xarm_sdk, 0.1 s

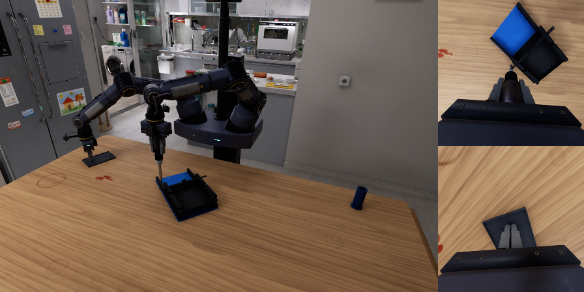R 446 -561 15, 0 0 -100, -61 -79 0, 2. L 552 -46 237, 0 0 -100, 1 100 0, 32. Base. Camera 1300 501 723, -83 -32 -46, -37 93 3
right.set_servo_cartesian([446.2, -561.3, 15.1, -179.9, 0.3, -37.8])
right.set_gripper_position(12)
left.set_servo_cartesian([552.3, -46.0, 237.4, -179.9, 0.2, 179.5])
left.set_gripper_position(245)
base.move(0.0, 0.0, 0.0)

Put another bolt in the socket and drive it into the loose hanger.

right.set_servo_cartesian([446.0, -560.9, 22.7, -179.9, 0.4, -37.8])
right.set_gripper_position(41)
left.set_servo_cartesian([552.2, -45.9, 238.4, -179.9, 0.2, 179.5])
left.set_gripper_position(168)
